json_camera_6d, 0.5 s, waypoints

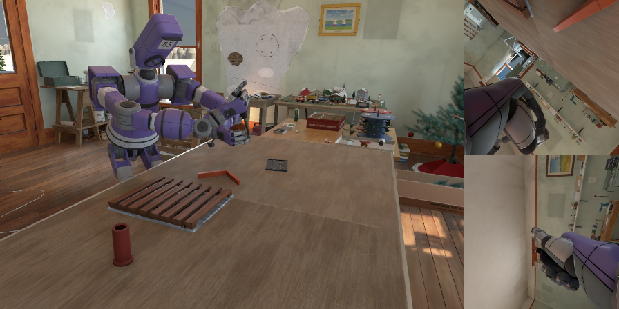R 47 -254 1244, 41 -75 51, 80 3 -60, 0, tips 68 94 79, 21 35 77, 5 30 66, -11 31 65. L 76 -73 1293, 99 -13 9, -14 -47 87, 0, tips 18 -40 106, 19 -51 108, 7 -45 63, -10 -43 56. Base. Camera 1237, 2 -96 -29
{"right": {"position": [0.047, -0.254, 1.244], "rotation": [-0.436, -0.657, -0.616, 0.801, 0.029, -0.598], "gripper": 0.000, "thumb": [0.068, 0.094, 0.079], "index": [0.021, 0.035, 0.077], "middle": [0.005, 0.030, 0.066], "ring": [-0.011, 0.031, 0.065]}, "left": {"position": [0.076, -0.073, 1.293], "rotation": [0.073, 0.874, 0.481, -0.145, -0.468, 0.872], "gripper": 0.000, "thumb": [0.018, -0.040, 0.106], "index": [0.019, -0.051, 0.108], "middle": [0.007, -0.045, 0.063], "ring": [-0.010, -0.043, 0.056]}, "base": [0.000, 0.000, 0.000]}

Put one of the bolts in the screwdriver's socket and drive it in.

{"right": {"position": [0.047, -0.254, 1.245], "rotation": [-0.434, -0.655, -0.618, 0.802, 0.031, -0.596], "gripper": 0.000, "thumb": [0.064, 0.096, 0.079], "index": [0.021, 0.034, 0.073], "middle": [0.005, 0.032, 0.062], "ring": [-0.011, 0.031, 0.064]}, "left": {"position": [0.079, -0.076, 1.296], "rotation": [0.070, 0.873, 0.483, -0.161, -0.468, 0.869], "gripper": 0.000, "thumb": [0.019, -0.055, 0.096], "index": [0.022, -0.037, 0.098], "middle": [0.006, -0.045, 0.063], "ring": [-0.010, -0.043, 0.056]}, "base": [0.000, 0.000, 0.000]}
